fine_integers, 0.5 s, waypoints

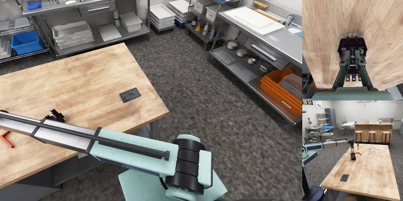R 661 641 108, 8 -20 -98, 94 35 1, 10. Base. Camera 20 138 899, 52 -25 -82, -44 -90 0
66147,64096,10833,16858,24290,-1696,1028,0,0,0

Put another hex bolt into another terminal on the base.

66256,64278,10721,16860,24292,-1696,17,4,15,0
